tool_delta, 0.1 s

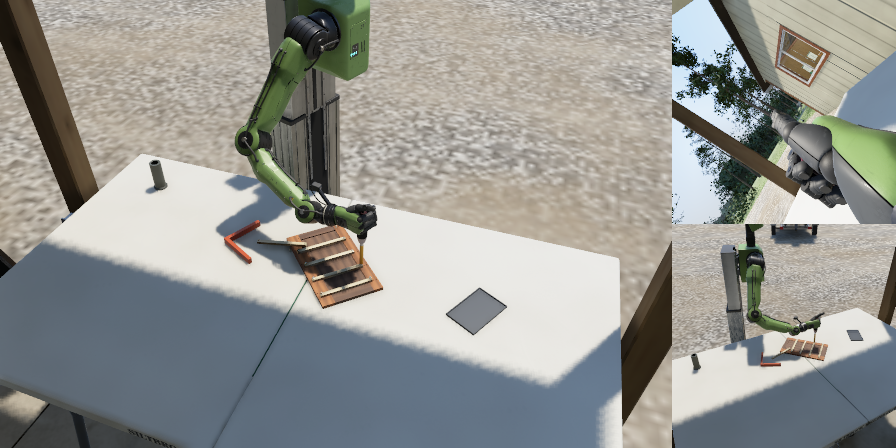R 124 982 1211, 96 -14 25, 24 -8 -97, 0, tips 65 95 80, 23 34 63, 5 31 58, -12 30 57. Base. Camera 1197, -1 65 76, 100 1 0

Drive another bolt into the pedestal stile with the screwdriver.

R498498500500499500500t499501500i499504497m500505498r500503495 B500500500
